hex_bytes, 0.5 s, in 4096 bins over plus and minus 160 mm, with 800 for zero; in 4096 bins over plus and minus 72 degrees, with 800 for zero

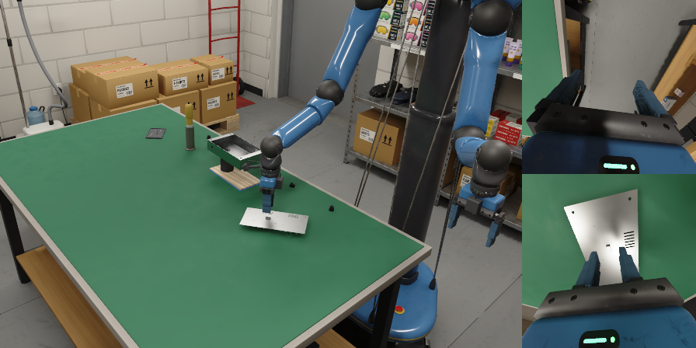R 54 896 1406, -1 100 -6, 21 6 98, 36. L 574 714 1023, 0 100 0, 66 0 -75, 94. Base. Camera 965, 2 48 88, 100 -3 0

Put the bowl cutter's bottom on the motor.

7E57EB8B57FF7FF7F29D9800800800800800800000800800800
